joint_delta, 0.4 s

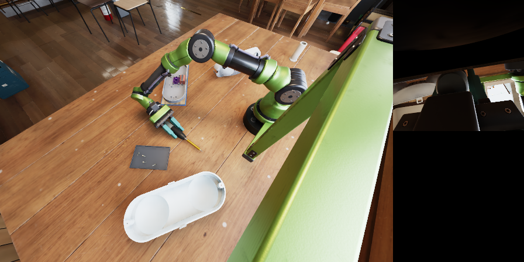R joints -24 68 18 66 -26 123 -10, 255 300 18, -88 -2 -47, 2 -100 0, 34. Camera 21 451 527, 30 -36 -88, -77 -64 0

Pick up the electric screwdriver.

R502487502506496510498466
